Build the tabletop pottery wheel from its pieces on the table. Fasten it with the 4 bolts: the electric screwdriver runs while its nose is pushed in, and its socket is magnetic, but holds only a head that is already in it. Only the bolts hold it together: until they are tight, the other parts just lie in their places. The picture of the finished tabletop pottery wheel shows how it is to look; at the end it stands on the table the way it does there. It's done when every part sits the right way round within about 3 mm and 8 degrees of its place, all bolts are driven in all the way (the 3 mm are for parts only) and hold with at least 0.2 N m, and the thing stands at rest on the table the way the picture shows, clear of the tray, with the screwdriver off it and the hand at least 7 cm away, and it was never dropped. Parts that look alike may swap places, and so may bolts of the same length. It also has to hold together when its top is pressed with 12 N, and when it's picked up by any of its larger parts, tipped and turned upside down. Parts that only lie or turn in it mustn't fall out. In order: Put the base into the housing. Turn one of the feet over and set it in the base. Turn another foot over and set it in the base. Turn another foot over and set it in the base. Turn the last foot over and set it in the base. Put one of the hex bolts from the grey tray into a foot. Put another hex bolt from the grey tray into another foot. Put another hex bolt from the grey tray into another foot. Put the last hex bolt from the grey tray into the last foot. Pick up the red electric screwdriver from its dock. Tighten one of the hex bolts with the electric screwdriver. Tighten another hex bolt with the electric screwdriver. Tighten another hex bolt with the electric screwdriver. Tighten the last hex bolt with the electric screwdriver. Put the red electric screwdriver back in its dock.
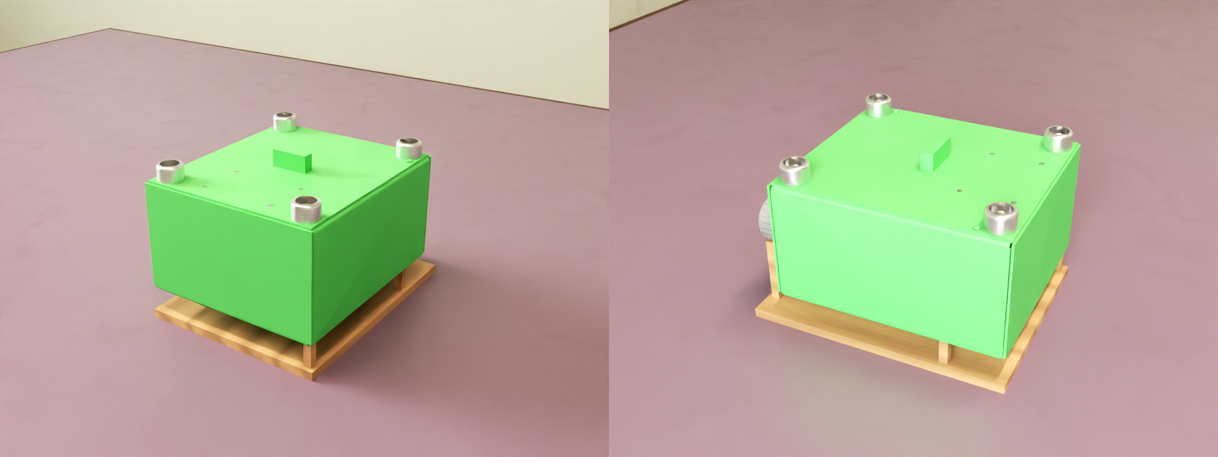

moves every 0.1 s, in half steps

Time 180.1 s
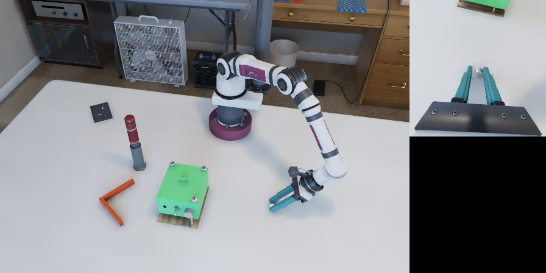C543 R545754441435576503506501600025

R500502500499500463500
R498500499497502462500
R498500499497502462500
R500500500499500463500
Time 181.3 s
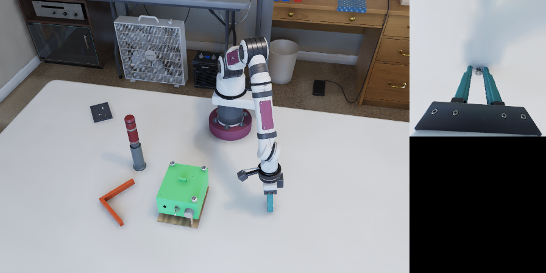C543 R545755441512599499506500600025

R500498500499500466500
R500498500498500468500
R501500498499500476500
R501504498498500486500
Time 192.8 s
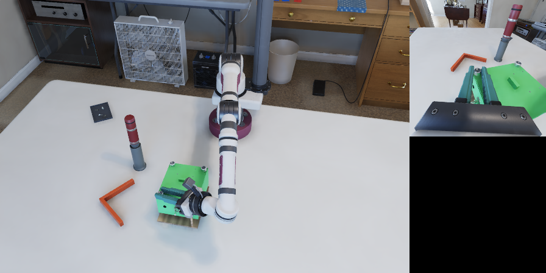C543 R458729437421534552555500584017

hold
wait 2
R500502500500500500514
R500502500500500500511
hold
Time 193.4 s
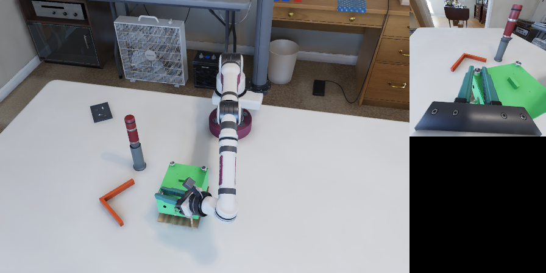C543 R458729437421533552555500584026

hold
hold
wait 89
R499492502
R499478502
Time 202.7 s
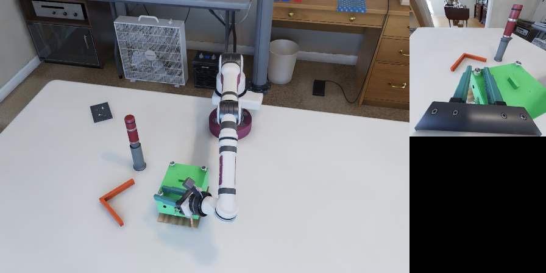C543 R458729437421534552555500584028

R487468507496504499500
R468464518490512500500
R449472528484520500500
R436484538480526499500
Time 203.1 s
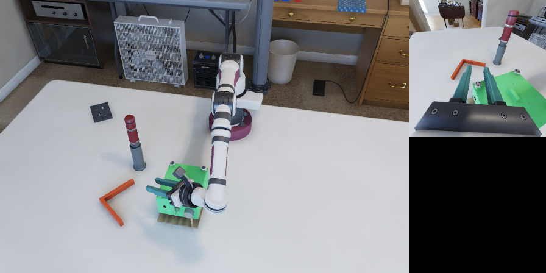C543 R451722440426537555561506579028

R429494543477528500500
R428500548476528501500
R430504549476528501482
R430506552477526500500
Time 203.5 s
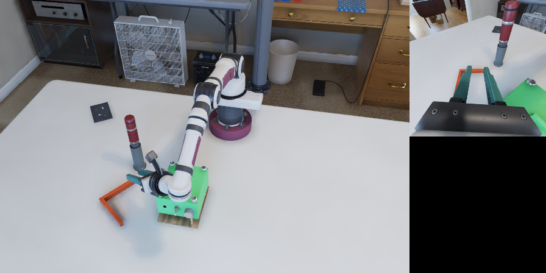C543 R436722450438548562576518562028

R432508556477526500500
R436508557477528500500
R438510558477528500500
R438510561476528501500
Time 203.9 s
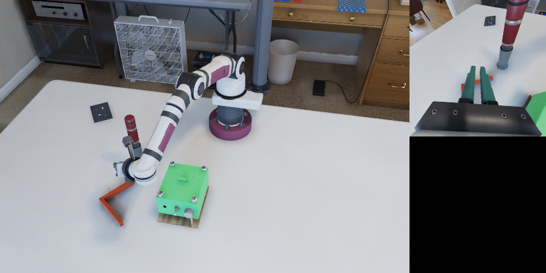C543 R422724463452559565587527541010

R443514565476526501500
R447514565476526501500
R449514570477528500500
R448512574477528500500
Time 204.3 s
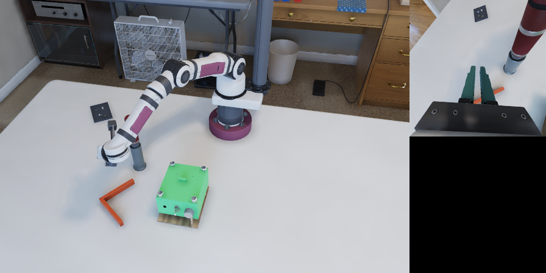C543 R410727477465570562593532517010

R450512575477528500500
R454514576477526500500
R459516577476526501500
R463518578476528501500
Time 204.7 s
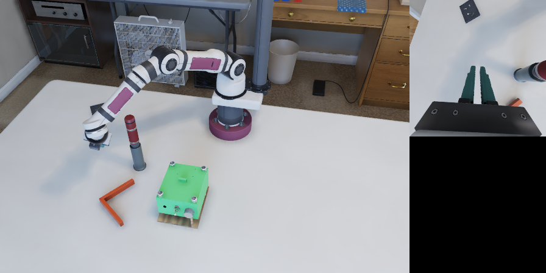C543 R400730494477581554594532491010

R465518582477528500500
R466518583477528500500
R468520585478528502500
R472520586478526502500
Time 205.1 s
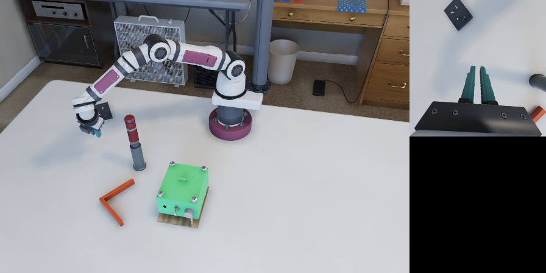C543 R393734510487589544590529469010

R479520586477526500500
R481520587477528500500
R485522588477528500500
R488524588479526501500
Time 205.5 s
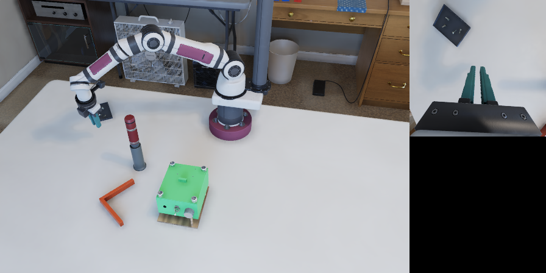C543 R388739531495596528580520444010

R490526589479526501500
R493528592477528500500
R497526587477528500500
R500526580480524502500
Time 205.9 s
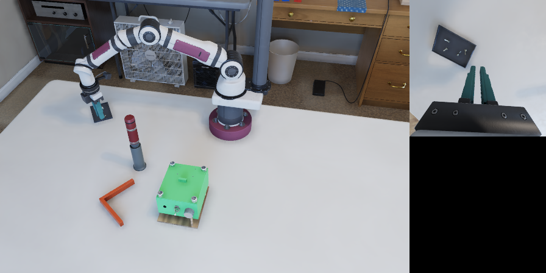C543 R387745550500599511567508426010

R502524571483520502500
R503524557487518500500
R503522538492512501500
R502522520
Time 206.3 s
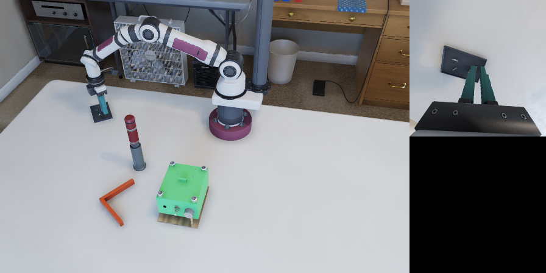C543 R388750562500600501557500418010

R502516504
R500508500500500500500
hold
hold
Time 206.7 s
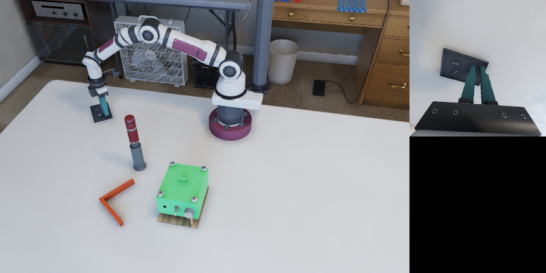C543 R388753563500600500556500417010

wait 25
R500502500
R500508500500498500500
R502514501500496500500
R502514501500496500500
